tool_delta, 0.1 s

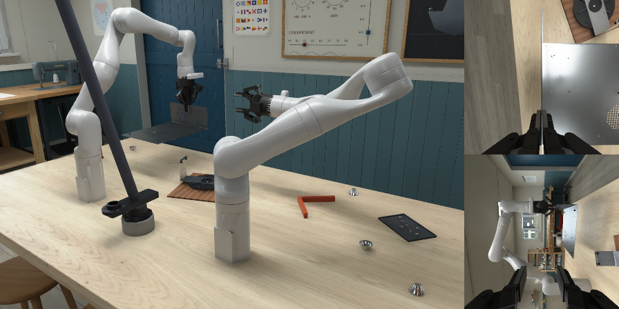R 25 260 1393, -80 0 60, 0 100 0, 45. L -214 351 1779, 0 100 -1, -64 -1 -76, 0. Camera 599, -1 31 95, 100 2 0

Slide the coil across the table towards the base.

R500500500500500500499 L504515488498499479499
